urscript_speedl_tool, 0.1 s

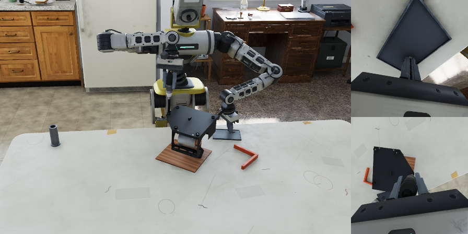R -8 696 1504, -4 94 -32, -99 0 13, 30. L 319 1020 1666, 19 98 9, -42 0 91, 2. Base. Camera 1037, 1 49 87, 100 -3 0

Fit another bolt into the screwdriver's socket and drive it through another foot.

speedl(in_tool([0.008, -0.003, 0.003, 0.00, 0.00, 0.00]), a=5) # right
rq_move(255) # right
speedl(in_tool([0.000, 0.000, 0.000, 0.00, 0.00, 0.00]), a=5) # left
rq_move(254) # left
set_base([0.000, 0.000, 0.00])
